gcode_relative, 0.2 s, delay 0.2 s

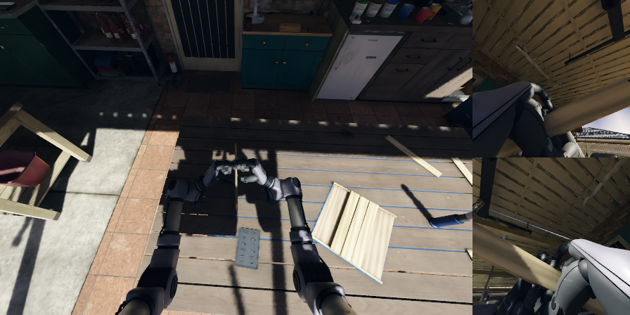R 515 10 1001, 6 100 0, 49 -3 87, 20, tips 14 22 108, 23 70 109, 5 45 63, -12 43 56, -28 40 51. L 495 -5 1009, 0 -100 0, -49 0 -87, 30, tips 16 -15 108, 24 -78 109, 5 -43 72, -11 -41 64, -27 -39 57. Base. Head 0 60. Camera 227 0 1595, 50 0 -87, 0 -100 0

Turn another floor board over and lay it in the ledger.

T1 G91 G1 X0.0 Y0.0 Z0.0 A0.0 B0.0 C0.0 S5.1
T2 G91 G1 X0.0 Y0.0 Z0.0 A0.0 B0.0 C0.0 S30.5
T2 M100 (ring) 0.2 0.2 1.5
